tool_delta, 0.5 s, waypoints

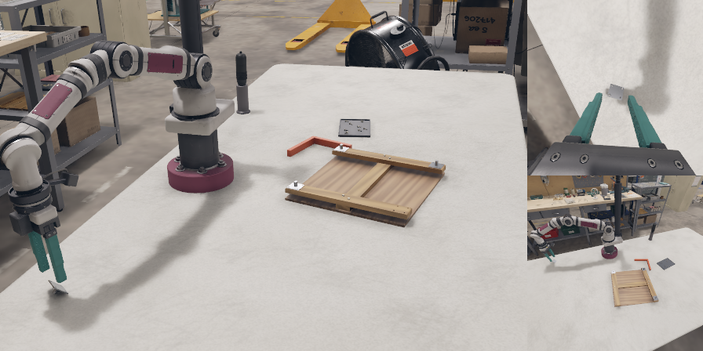R -412 608 952, 4 100 3, 75 -1 -66, 48. Camera 1419, -1 41 91, 100 4 0

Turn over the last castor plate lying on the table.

R497500517499504523500
